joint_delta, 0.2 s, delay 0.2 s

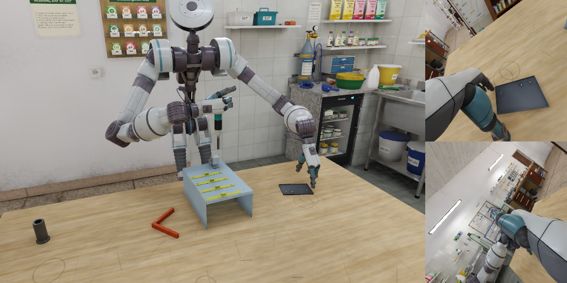R joints 45 34 -29 112 117 -50 33, 565 24 450, -54 84 3, 84 54 3, 0, tips 84 118 98, 32 50 84, 7 50 84. L joints 42 46 -31 92 41 -70 24, 710 382 56, -19 0 -98, -98 -1 19, 75, tips 21 7 153, 21 -123 155, 8 -55 93. Torso joints 530. Base. Camera 1755 -470 752, -88 30 -37, 33 94 -1

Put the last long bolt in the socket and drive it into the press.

R496500499498497497492500t500500500i500502494m501502492 L500500500500500500500499t500500500i500500500m500500500 B500500500
